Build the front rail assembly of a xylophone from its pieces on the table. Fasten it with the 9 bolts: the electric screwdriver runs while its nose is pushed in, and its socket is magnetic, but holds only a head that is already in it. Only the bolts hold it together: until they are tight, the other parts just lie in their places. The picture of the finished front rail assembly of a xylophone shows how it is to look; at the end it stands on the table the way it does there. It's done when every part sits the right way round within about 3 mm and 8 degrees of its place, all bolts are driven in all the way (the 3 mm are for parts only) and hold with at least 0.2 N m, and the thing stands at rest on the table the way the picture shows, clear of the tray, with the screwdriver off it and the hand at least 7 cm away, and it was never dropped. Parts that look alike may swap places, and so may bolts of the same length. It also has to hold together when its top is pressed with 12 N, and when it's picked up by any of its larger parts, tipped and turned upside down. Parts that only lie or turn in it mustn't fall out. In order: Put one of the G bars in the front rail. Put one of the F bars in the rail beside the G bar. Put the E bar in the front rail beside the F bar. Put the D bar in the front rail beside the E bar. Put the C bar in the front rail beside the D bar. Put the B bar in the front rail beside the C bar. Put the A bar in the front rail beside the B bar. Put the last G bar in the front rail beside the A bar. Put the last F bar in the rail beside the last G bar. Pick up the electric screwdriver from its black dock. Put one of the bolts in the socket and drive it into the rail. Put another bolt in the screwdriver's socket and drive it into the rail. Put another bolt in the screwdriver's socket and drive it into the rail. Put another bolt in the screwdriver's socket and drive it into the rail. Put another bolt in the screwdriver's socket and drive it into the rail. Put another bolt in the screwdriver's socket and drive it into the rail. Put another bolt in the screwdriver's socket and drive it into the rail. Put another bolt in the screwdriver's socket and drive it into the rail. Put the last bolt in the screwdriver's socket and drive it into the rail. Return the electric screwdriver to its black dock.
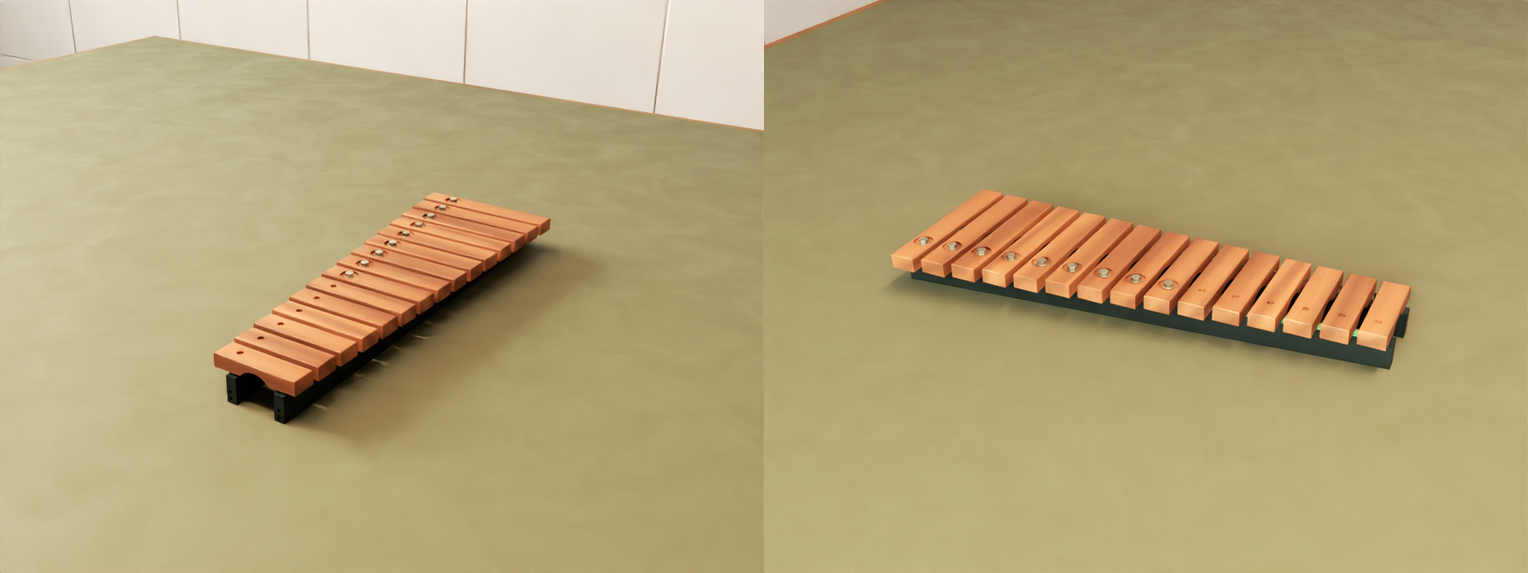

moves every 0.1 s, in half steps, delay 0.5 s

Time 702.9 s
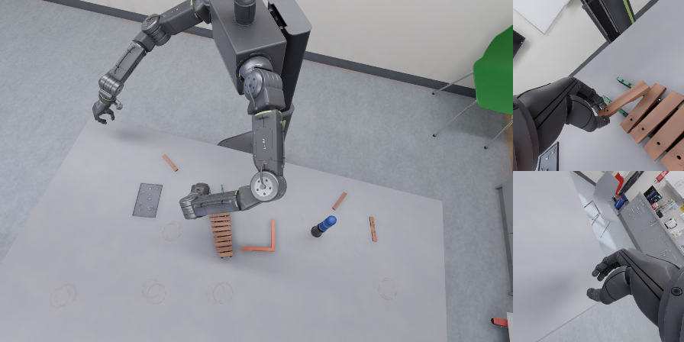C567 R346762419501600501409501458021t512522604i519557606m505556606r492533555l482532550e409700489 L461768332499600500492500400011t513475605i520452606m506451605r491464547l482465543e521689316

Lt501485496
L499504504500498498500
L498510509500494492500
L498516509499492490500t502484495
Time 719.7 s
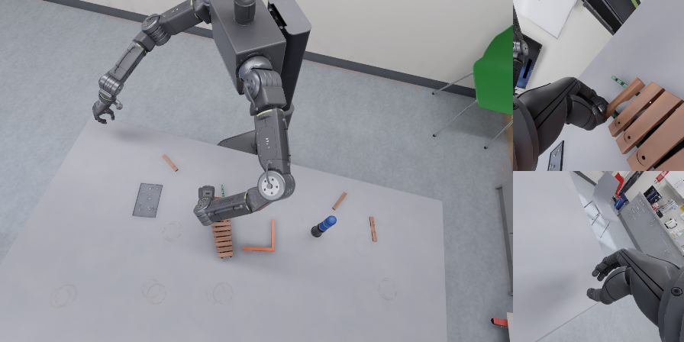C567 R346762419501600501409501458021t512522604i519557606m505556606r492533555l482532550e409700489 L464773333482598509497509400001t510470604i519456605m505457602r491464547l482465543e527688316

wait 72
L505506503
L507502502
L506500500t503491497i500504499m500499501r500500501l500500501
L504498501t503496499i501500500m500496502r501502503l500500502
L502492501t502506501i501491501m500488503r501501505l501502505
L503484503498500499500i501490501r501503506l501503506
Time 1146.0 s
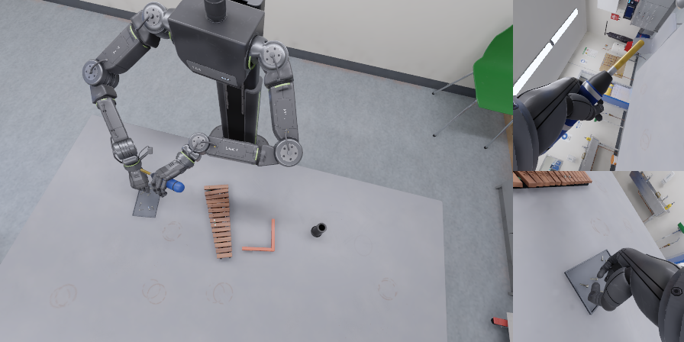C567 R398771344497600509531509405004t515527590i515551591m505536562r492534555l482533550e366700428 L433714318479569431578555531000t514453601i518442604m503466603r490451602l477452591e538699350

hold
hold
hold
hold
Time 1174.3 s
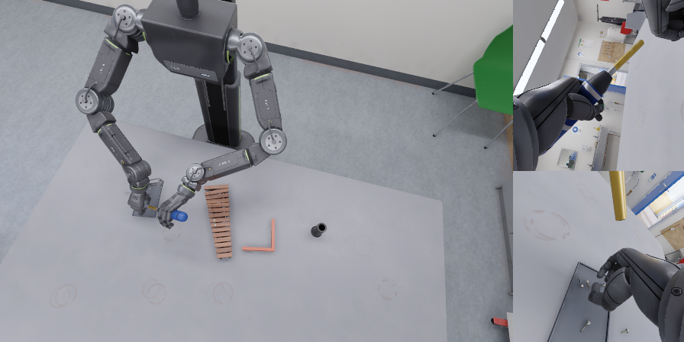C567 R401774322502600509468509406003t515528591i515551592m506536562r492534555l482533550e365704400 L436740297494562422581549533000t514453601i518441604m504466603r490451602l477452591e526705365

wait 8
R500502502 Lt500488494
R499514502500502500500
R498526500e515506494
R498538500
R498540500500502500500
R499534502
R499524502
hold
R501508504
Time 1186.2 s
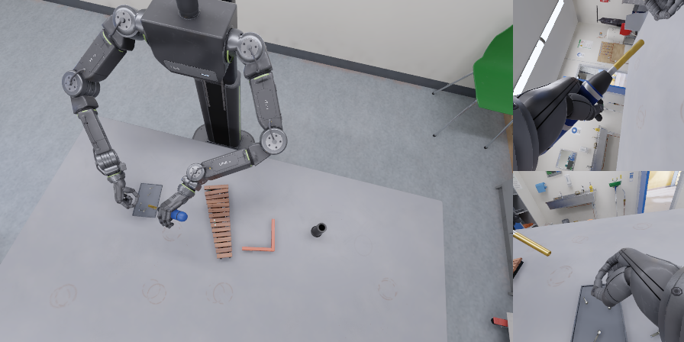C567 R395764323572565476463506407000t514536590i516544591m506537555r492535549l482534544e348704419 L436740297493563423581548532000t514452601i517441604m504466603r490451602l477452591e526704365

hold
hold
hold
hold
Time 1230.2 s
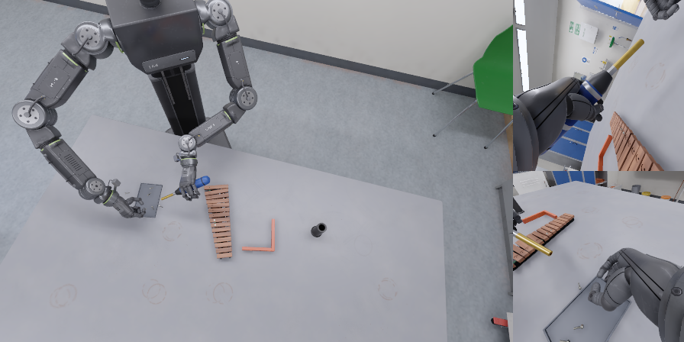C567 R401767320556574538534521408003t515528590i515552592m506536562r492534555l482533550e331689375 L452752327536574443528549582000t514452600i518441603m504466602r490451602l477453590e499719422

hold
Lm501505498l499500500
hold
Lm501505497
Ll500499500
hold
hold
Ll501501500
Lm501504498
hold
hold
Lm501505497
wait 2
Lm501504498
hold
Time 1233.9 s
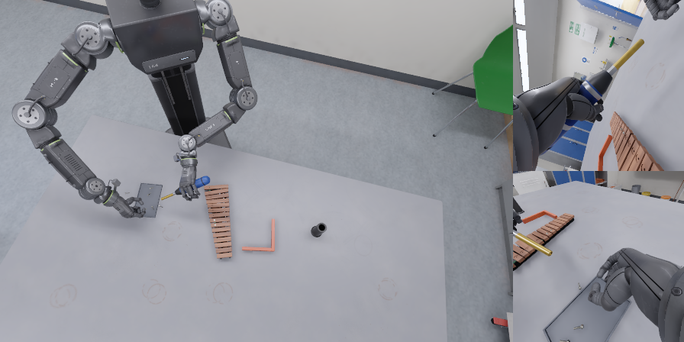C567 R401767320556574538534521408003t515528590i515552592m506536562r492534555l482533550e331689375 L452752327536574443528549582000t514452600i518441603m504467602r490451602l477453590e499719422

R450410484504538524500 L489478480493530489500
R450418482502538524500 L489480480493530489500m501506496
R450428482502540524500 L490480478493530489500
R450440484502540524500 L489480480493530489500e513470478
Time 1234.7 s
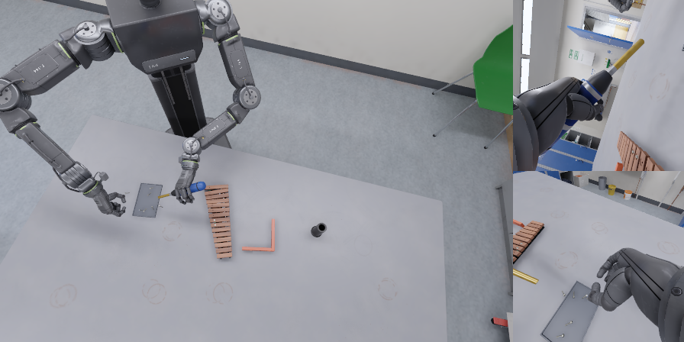C567 R389747315550583523502526403004t515528590i515552592m506536562r492534555l482533550e321669377 L448748321527567431552550569000t514452600i518441603m504466603r490451602l477453590e502714419

R450508482501538527500e518494481 Ll500499500
R450524482503538526500
R450538484502538524500 L501496504m501505497
R450554484502540524500 L503498503500500500500m501504498l500501500
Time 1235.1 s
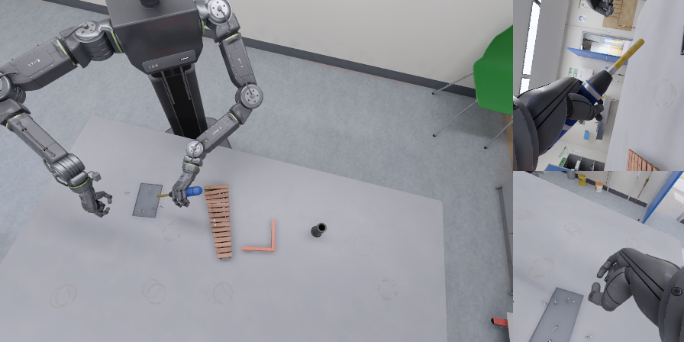C567 R380738312542590513475525406004t515528590i515552592m506536562r492534555l482533550e319666380 L446745317518563425566549557000t514452600i518441603m504466603r490451602l477453590e504710416

R452566481503540526500
R450580482503538526500e554526453
R450588482503538526500 L500496502
R452594481503538526500
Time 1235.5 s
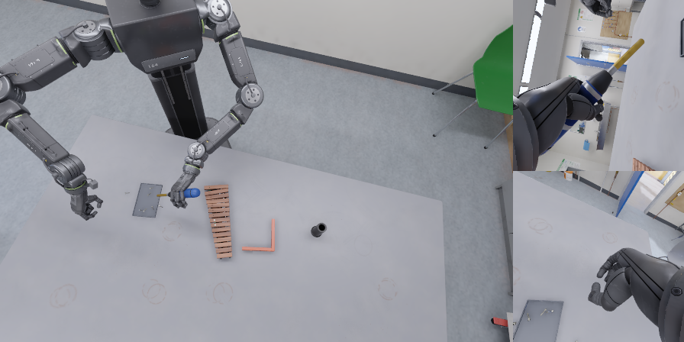C567 R371739308531595506452521415004t515528590i515552592m506536562r492534555l482533550e320666378 L445743316515562423570548553000t514452601i518441603m504467602r490451602l477452590e505708415

R454592483502536524500 Ll500499500
R464580489501530520500
R472560495500524516500
R485534500 Ll501501500
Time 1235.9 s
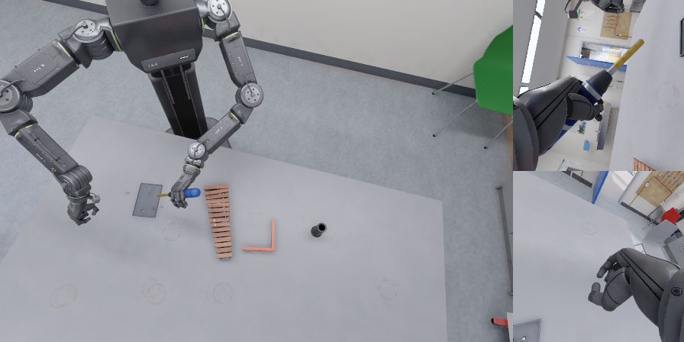C567 R362750304518598502431514429004t515528590i515552592m506536562r492534555l482533550e327669372 L445744316515562423570548552000t514452600i518441603m504467602r490451602l477453590e505708415

hold
hold
hold
hold
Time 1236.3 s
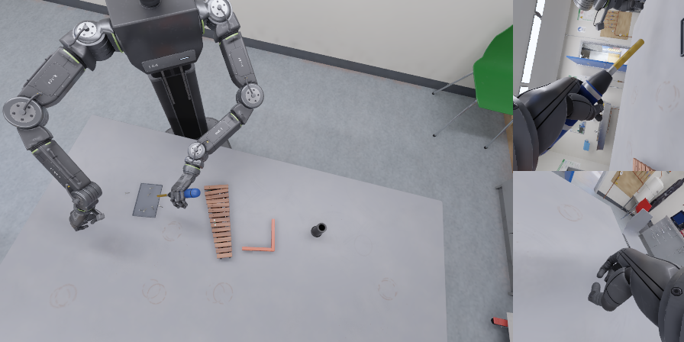C567 R354764300506600501418505444004t515528590i515552592m506536562r492534555l482533550e338676365 L445743315515562423570548552000t514452600i518441603m504466602r490451602l477452590e505708415

hold
hold
hold
Ll499500500
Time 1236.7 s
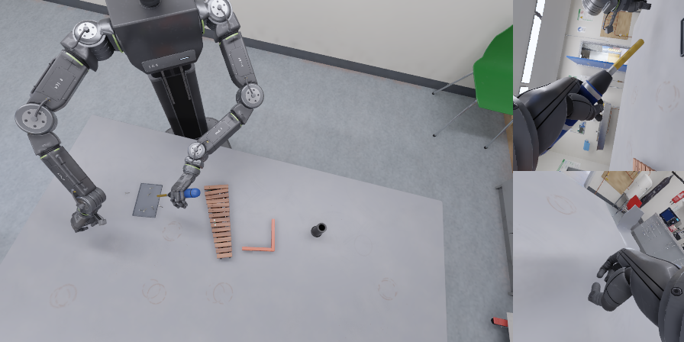C567 R351770299500600501413501450004t515528590i515552592m506536562r492534555l482533550e342680364 L445743316515562423570548552000t514452600i518441603m504467602r490451602l477453590e505708415

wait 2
B501504497
B504510492
B507518487
R505496503 B509526482
Ll501500500 B511533477
B514539472
B517545467
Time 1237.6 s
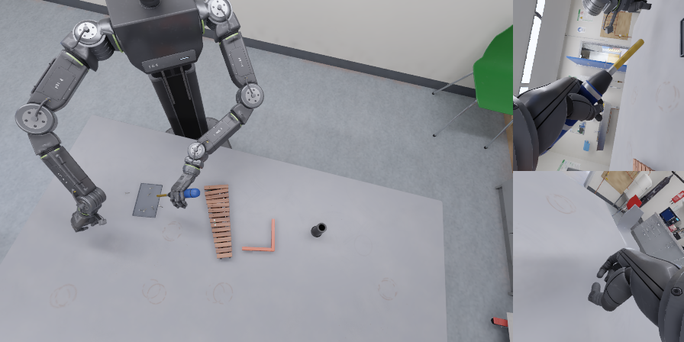C567 R351771300500600501413501451004t515528590i515552592m506536562r492534555l482533550e342680364 L445743315515562423571548552000t514452600i518441603m504466602r490451602l476453590e505708415

B519551463
B521556460
B523560457
B524563454
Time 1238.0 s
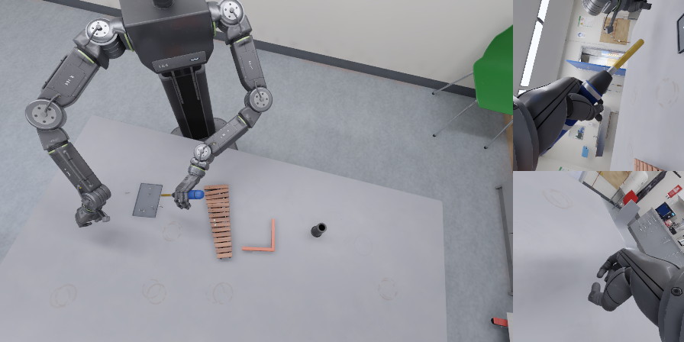C567 R354771304500600501411501455004t515528590i515552592m506536562r492534555l482533550e348680369 L448744315511562422573548549000t514452600i518441603m504466602r490451602l476453590e514708411

B525565452
B526567451
B526568451
B526568451
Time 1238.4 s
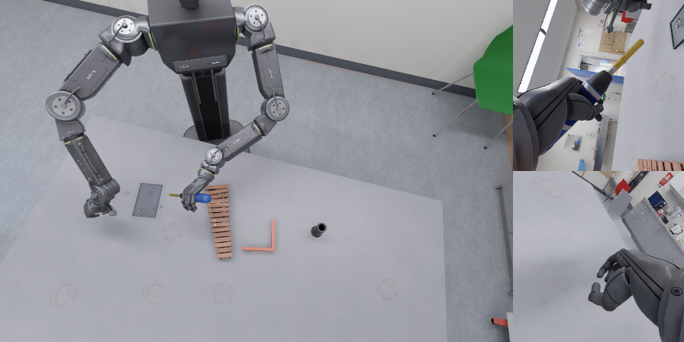C567 R360771313500600501406501466004t515528590i515552592m506536562r492534555l482533550e360680377 L456743312501562422578548539000t514452600i518441603m504466602r490451602l477452590e530708401

B526566452
B525565453
B524562454
B523559457
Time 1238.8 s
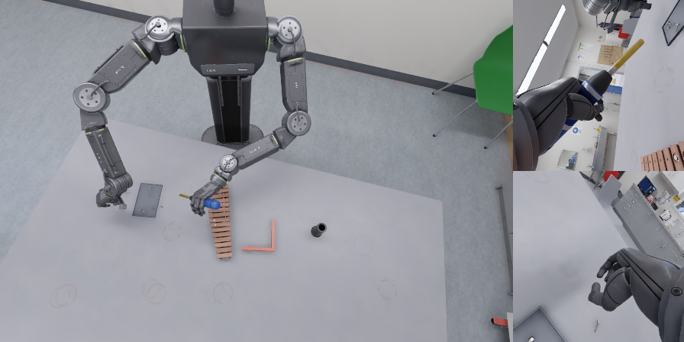C567 R369771323501600501402501480004t515528590i515552592m506536562r492534555l482533550e378680386 L463743308490562422583548528000t514452600i518441603m504466602r490451602l477452590e549708386

B521555460
B518550464
B516544468
Li501502500 B514538472
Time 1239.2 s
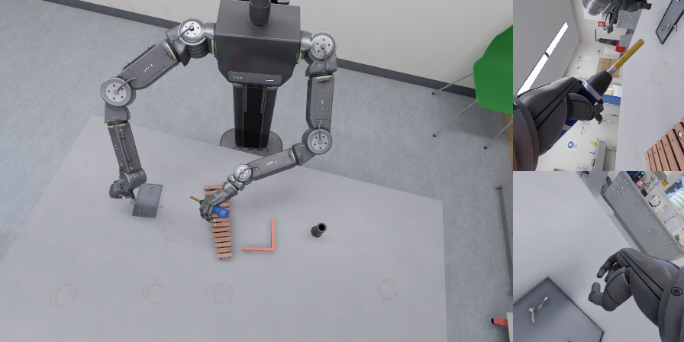C567 R379771331501600501400501494004t515528590i515552592m506536562r492534555l482533550e398680392 L471743303479562425586548516000t514452600i518441603m504466602r490451602l477452590e567708368

B512532477
B509525482
B506517488
B503509493
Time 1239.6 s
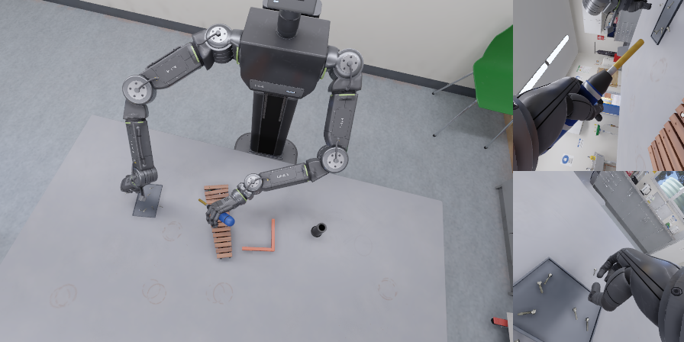C567 R389770336500600501400500506004t515528590i515552592m506536562r492534555l482533550e414680396 L476743298470562427587548505000t514452600i518441603m504466602r490451602l477452590e579708351

hold
hold
hold
hold
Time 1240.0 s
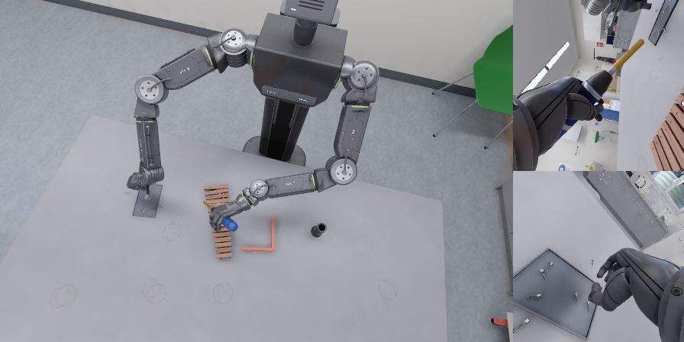C567 R394770339500600501401500512004t515528590i515552592m506536562r492534555l482533550e424680396 L479744295466562430588548500000t514452600i519441604m504467602r490451602l477452590e585708340

hold
hold
hold
hold
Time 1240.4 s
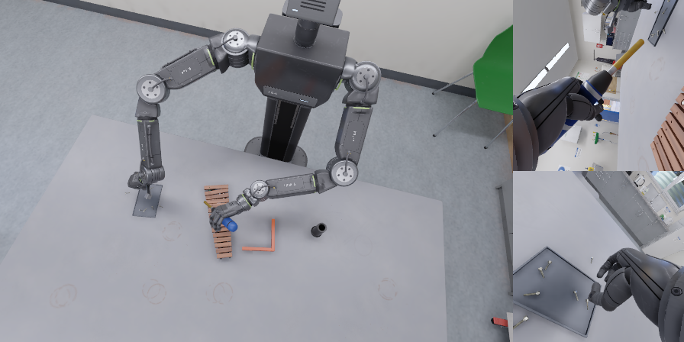C567 R394771340501600500401501513004t515528590i515552592m506536562r492534555l482533550e426680397 L478743296465562430588548499000t514452600i519441604m504467602r490451602l477452590e586708338

hold
hold
hold
hold
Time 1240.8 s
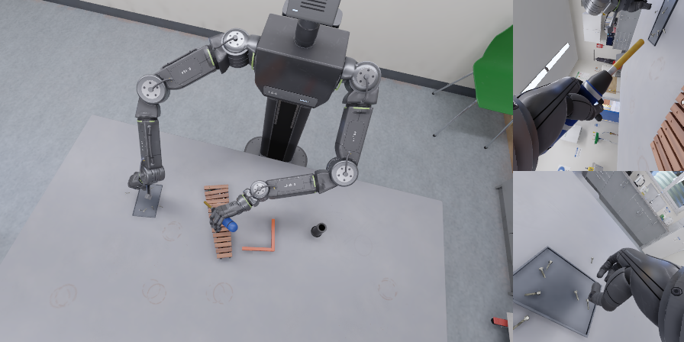C567 R394771339501600500401501513004t515528590i515552592m506536562r492534555l482533550e426680397 L479743295465562430588548499000t514452600i519441604m504467602r490451602l477452590e586708338

hold
hold
hold
hold
hold
hold
hold
Li499503500
hold
hold
Lm501504498
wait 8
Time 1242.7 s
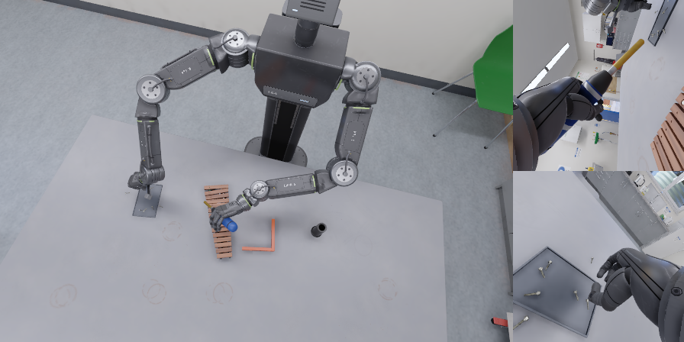C567 R394771340501600500401501513004t515528590i515552592m506536562r492534555l482533550e426680397 L479743295465562430588548499000t514452600i518441604m504466603r490451602l477452590e586708338

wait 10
R506504500
R516518498
R526536495500498500500
R531548492
R529550491
R521542495
R512530499
R507516502
hold
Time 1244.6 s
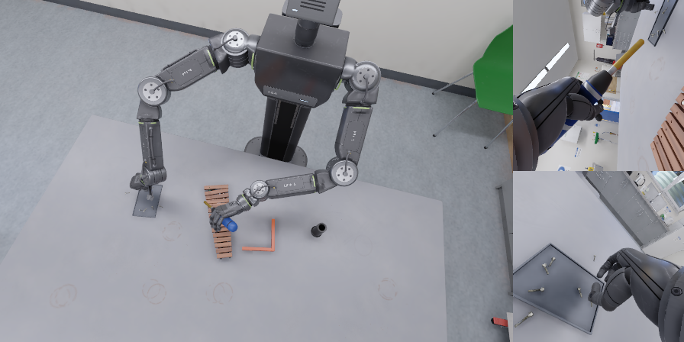C567 R396774339501600500401501513004t515528590i515552592m506536562r492534555l482533550e427682395 L479743295465562430588548499000t514452600i518441604m504466603r490451602l477452590e586708338

hold
R502498501
Rt500501500i500499500
Rt500504499i500497499m500500499r500500499
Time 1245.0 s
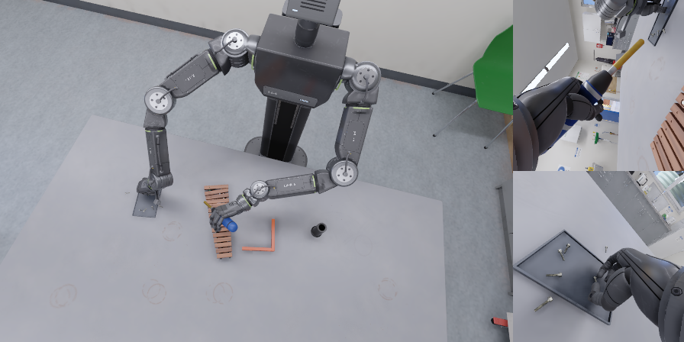C567 R399782338501600501401501512004t515528590i515552592m506536562r492534555l482533550e430687392 L479743295465562430588548499000t514452600i518441604m504466603r490451602l477452590e586708338

Rt501506498i501495498m500500497r500500497l501500498
Rt501507497i501494497
Rt501506497i501495497m500500497
Rt500505498i500496498m500500497r500500498l501500498
Rr500500498
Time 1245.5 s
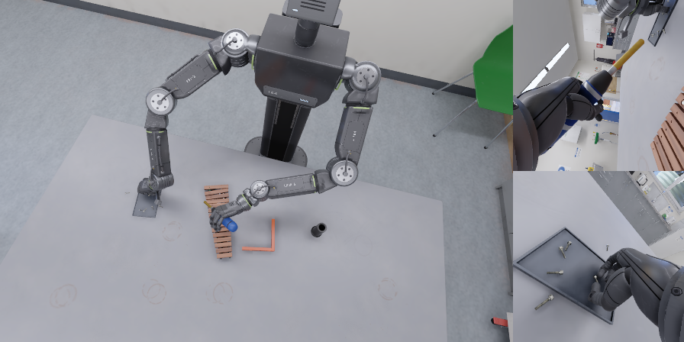C567 R399783338501600501401501512003t515528590i515551591m506536562r492534555l482533550e431688391 L479743295465562430588548499000t514452600i518441604m504466603r490451602l477452590e586708338

Ri500497500m500500497r500500498l500500498
Rt500503499i500498501r500500498l500500498
Rt500502499i500499501m500500497r500500498
Rt500501500i500500502r500501498l500500498
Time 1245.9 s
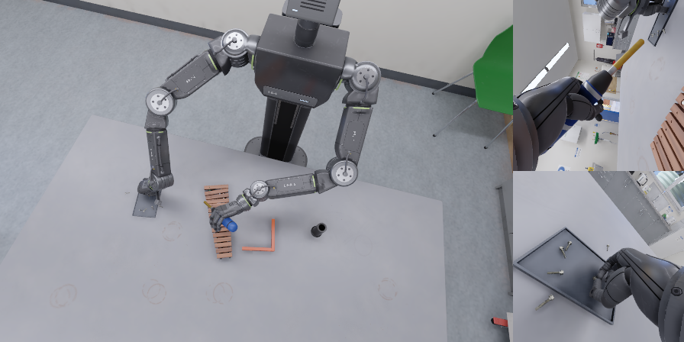C567 R399783338501600501401501512000t515533588i516546589m506536560r492534553l482533548e431688391 L478743295465562430588548499000t514452600i518441604m504466603r490451602l477452590e586708338

Ri499501501m500501499l500501499
Rt500500501i499502501m500501501r500502500
Rt500499500m500500502r500501501l500501501
Ri500500501m500500503r500500503l500500502
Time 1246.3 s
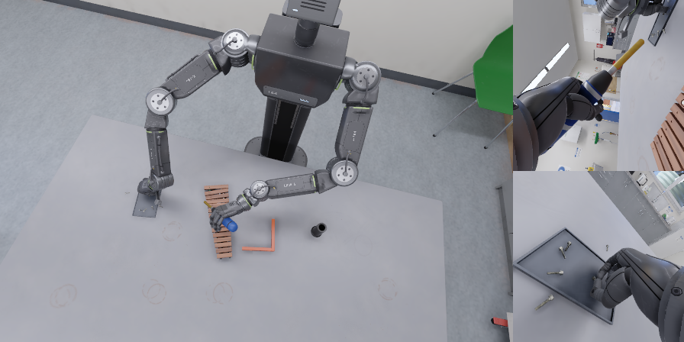C567 R399782338501600500401501512000t515534589i516545589m506537556r492534550l482533546e431688391 L479743295465562430588548499000t514452600i518441604m504466603r490451602l477452590e586708338

Rt500498501i500500501m500499503l500499503
Rt500497501i500501501m499500506r500499505l500499504
Rt500498501i500502501
Rr500499504l501499502
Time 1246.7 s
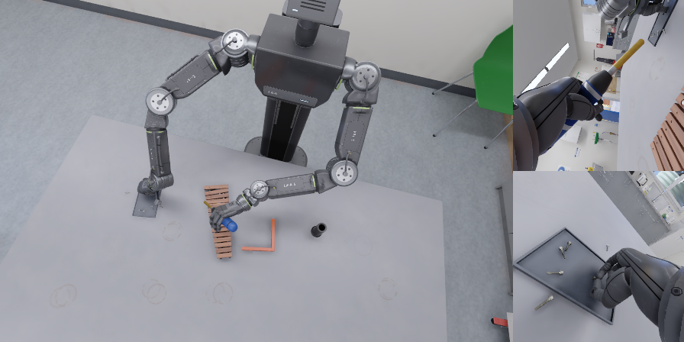C567 R399783338501600501401501512000t515534589i516547590m506537555r492535549l482534544e431688391 L478743295465562430588548499000t514452600i518441604m504466603r490451602l477452590e586708338

Rt500504501i500497501l500500502
Rt500505500i500496500
Ri500495500l500500501
Rt500500499i500499499
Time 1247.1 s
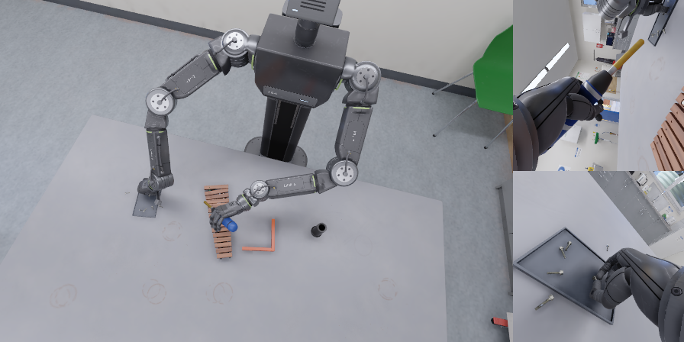C567 R399783338501600501401501512000t515532590i516547591m505536560r492534553l482533548e431688391 L479743295465562430588548499000t514452600i518441604m504466603r490451602l477452590e586708338

Rt501502498i501497498m500500499r500500498l500500498
Rt501503498m500500497
Rr500500497l501500498
Rm500500497l501500498
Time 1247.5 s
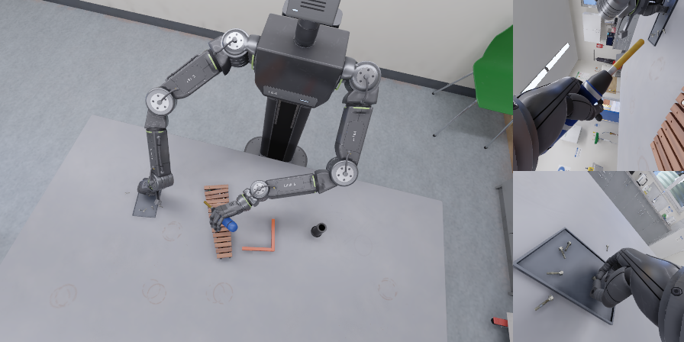C567 R399782338501600500401501512000t515534591i516546592m505537562r492533556l482533550e431688391 L479743295465562430588548499000t514452600i518441604m504466603r490451602l477452590e586708338

Rm500500497r500500497
Rl500500498
Rm500500497r500500498l500500498
Rr500501498
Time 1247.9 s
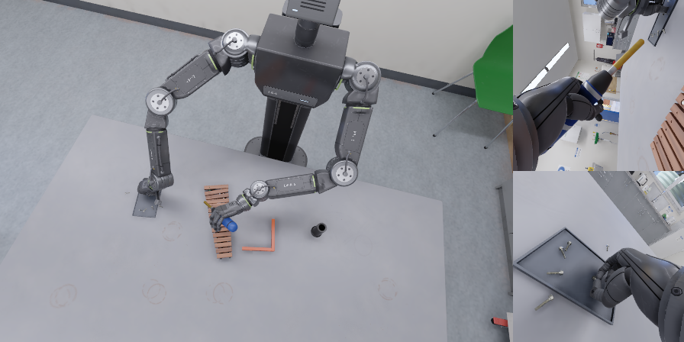C567 R399783338501600501401501512000t515534590i516545591m505537560r492533554l482533549e431688391 L479743295465562430588548499000t514452600i518441604m504466603r490451602l477452590e586708338

Rl500501499
Rl500501499
Rr499501499
hold
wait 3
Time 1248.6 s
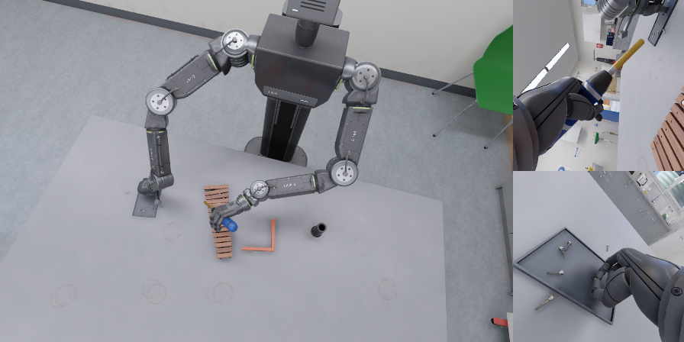C567 R399783338501600500401501512000t515534590i516545591m505537555r492534550l482534545e431688391 L479743295465562430588548499000t514452600i518441604m504466603r490451602l477452590e586708338

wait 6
R503498503496498501500
R503496503488498501500
R501494506478500504500
R501492506472500503500
R501490506468500504500i500497498
R504488507468500504500e483490531
R504486507466500505500
R504480507460500504500 L504496501
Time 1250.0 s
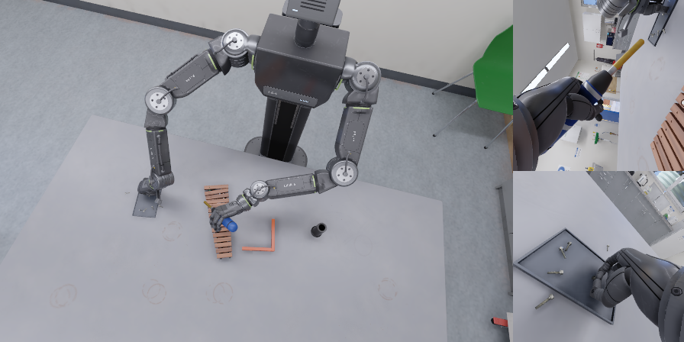C567 R399783338500600498401501511000t515534590i516545591m505537555r491535549l482534545e430688392 L479743295465562430588548499000t514452600i518441604m504466603r490451602l477452590e586708338

R506476499457498503500 L504496501500500500500
R509472479457492501500e488508542
R516472448461484500500e498520525
R524476415470476495500e511532501
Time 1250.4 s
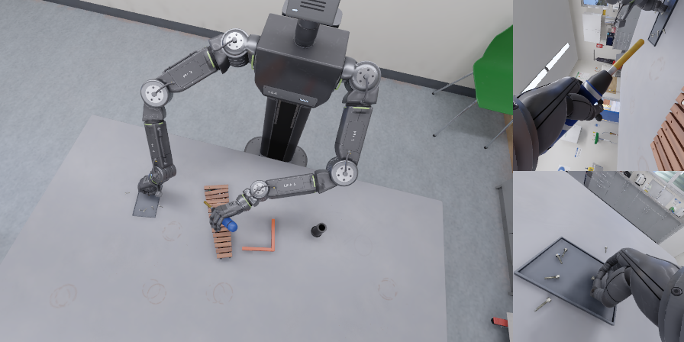C567 R399781338498598478401500512000t515534590i516545591m505537555r491535549l482534545e427686398 L478743295465562430588548499000t514452600i518441604m504466603r490451602l477452590e586708338

R534480392480468493500
R542484384483462490500
R550484390485458489500
R557484409485456489500t500502499
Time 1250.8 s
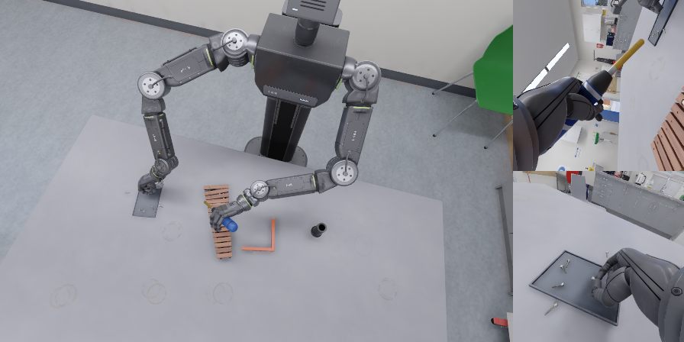C567 R400778336497591458401501510000t515534590i516545591m505537555r491535549l482534545e424685406 L479743295465562430588548499000t514452600i518441604m504466603r490451602l477452590e586708338

R567484437485456489500
R577484470485456489500
R587484502482454488500
R596484535484454487500e483518564
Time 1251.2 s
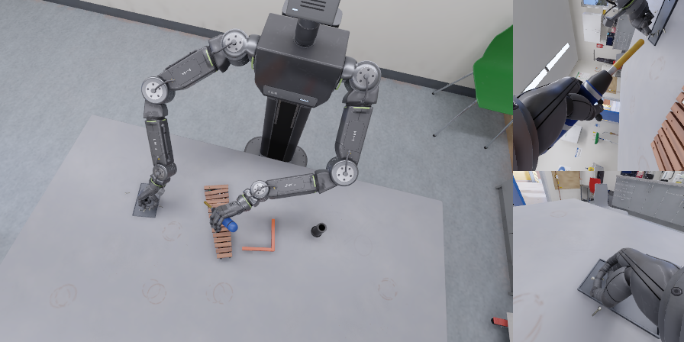C567 R405774320509584446400506493000t515534590i516545591m505537555r491535549l482534545e426690404 L479743295465562430588548499000t514452600i518441604m504466603r490451602l477452590e586708338

R600486561485456489500
R601486581485460489500
R600488592485462491500
R595492597487464491500e499522599
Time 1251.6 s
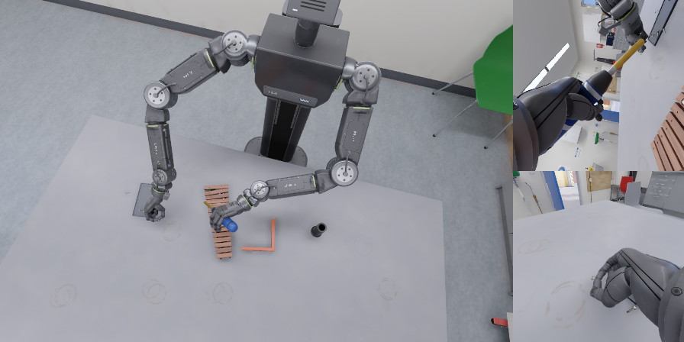C567 R416772307528578444406510467000t515535590i516545591m505537555r491535549l482534545e428691400 L479743295465562430588548499000t514452600i518441604m504466603r490451602l477452590e586708338

R585492592489468490500
R569492577492476492500
R549494555495482495500
R527496532
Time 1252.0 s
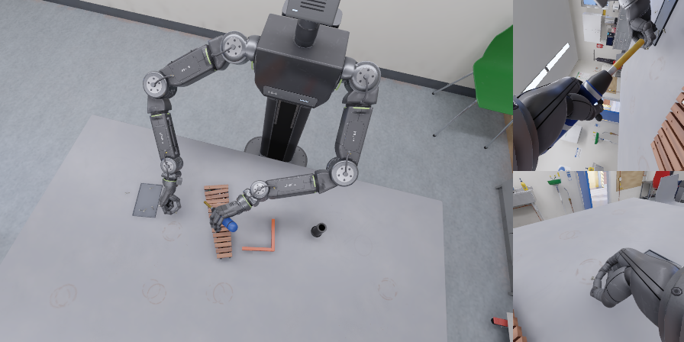C567 R433770315547570447418512444000t515535590i516545591m505537555r491535549l482534545e425694413 L479743295465562430588548499000t514452600i518441604m504466603r490451602l477452590e586708338

hold
R505498505
hold
hold
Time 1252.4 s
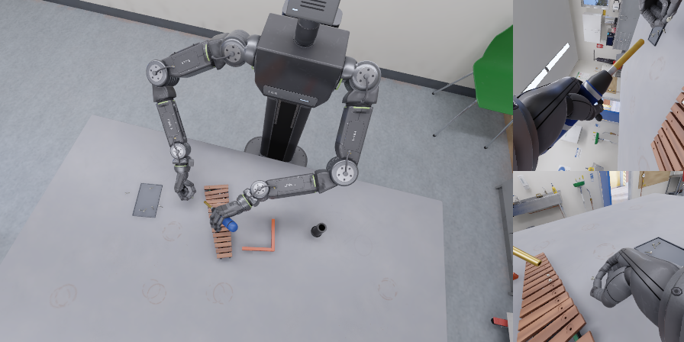C567 R449768332560564453431512428000t515535590i516545591m505537555r491535549l482534545e425696429 L479743295465562430588548499000t514452600i518441604m504466603r490451602l477452590e586708338

hold
hold
hold
hold
hold
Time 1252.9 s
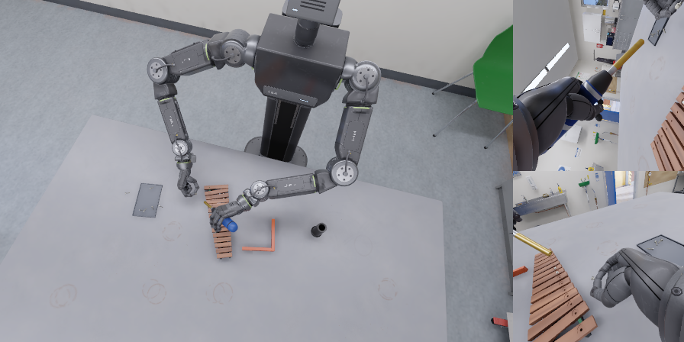C567 R451768334562563454434512426000t515535590i516545591m505537555r491535549l482534545e425697432 L479743295465562430588548499000t514452600i518441604m504466603r490451602l477452590e586708338

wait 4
Ri501497498
hold
Rt499502499
hold
hold
Rt500502499
hold
hold
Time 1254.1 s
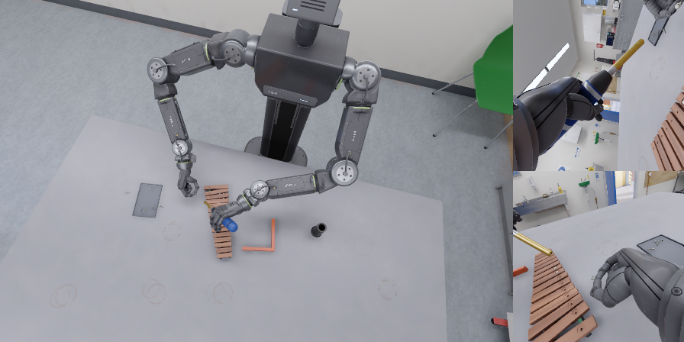C567 R451768334562563454434512426000t515535590i516545591m505537555r491535549l482534545e425697432 L479743295465562430588548499000t514452600i518441604m504466603r490451602l477452590e586708338

hold
hold
Ll499500500
hold
hold
